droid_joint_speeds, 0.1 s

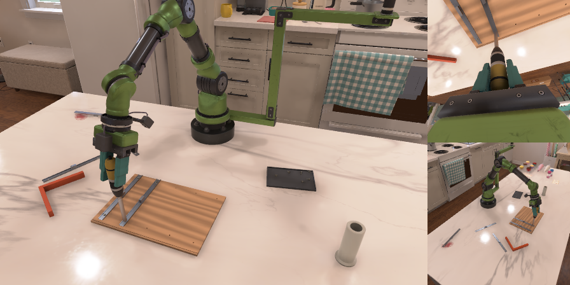R joints 15 27 11 90 -23 52 -4, 521 -69 161, 32 -6 -95, 19 98 1, 35. Camera 988 351 632, -79 -28 -54, -33 95 -1

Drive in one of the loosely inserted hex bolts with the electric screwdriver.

[-0.02, 0.00, 0.00, 0.04, 0.00, -0.04, 0.04, 0.74]
